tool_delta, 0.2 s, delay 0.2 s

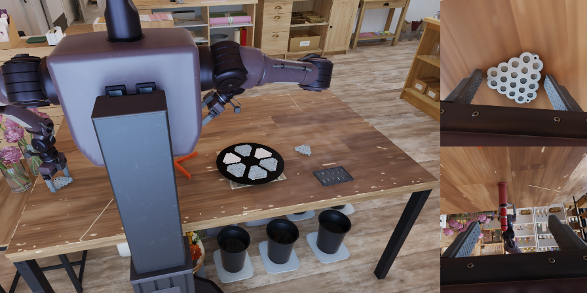R -100 601 1044, -75 64 -16, 21 0 -98, 100. L -699 870 982, 0 100 0, 15 0 99, 92. Base. Camera 1644, -1 58 82, 100 1 0

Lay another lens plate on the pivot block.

R500500500 L500500500500500500462 B500500500
